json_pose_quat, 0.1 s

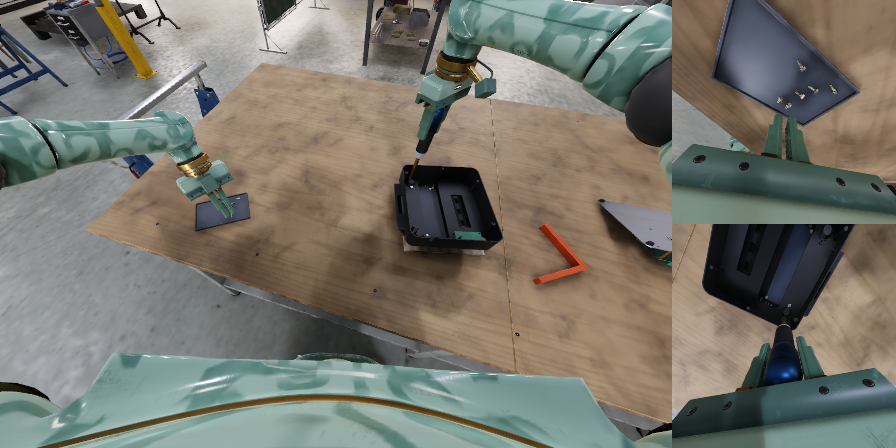R 642 -195 200, -1 0 -100, -62 79 1, 35. L 501 312 37, -31 -29 -91, 69 -73 0, 7. Base. Head 3 58. Camera 162 4 531, 53 2 -85, 5 -100 0
{"right": {"position": [0.642, -0.195, 0.200], "rotation": [0.005, 0.327, -0.945, -0.003], "gripper": 0.035}, "left": {"position": [0.501, 0.312, 0.037], "rotation": [0.078, 0.908, 0.361, -0.200], "gripper": 0.007}, "base": [0.000, 0.000, 0.000], "head": [0.046, 1.011]}

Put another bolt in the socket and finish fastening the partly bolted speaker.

{"right": {"position": [0.643, -0.195, 0.194], "rotation": [0.004, 0.327, -0.945, -0.003], "gripper": 0.025}, "left": {"gripper": 0.008}}
